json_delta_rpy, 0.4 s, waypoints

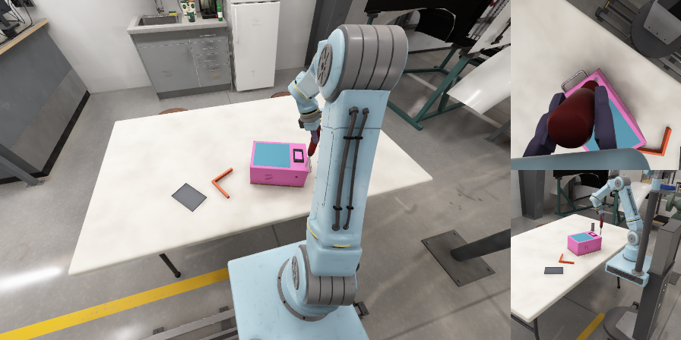R 470 -187 1090, -31 -31 -90, -72 69 1, 34. Base. Camera 14 166 1566, 61 -16 -78, -25 -97 0

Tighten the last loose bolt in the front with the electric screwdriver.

{"arm": {"position": {"x": -1.1, "y": -1.7, "z": -1.4}, "rotation": {"roll": -0.1, "pitch": -0.1, "yaw": 0.1}, "grip": 0.00}, "base": {"forward": 0.0, "left": -0.2, "turn_left": 0.0}}
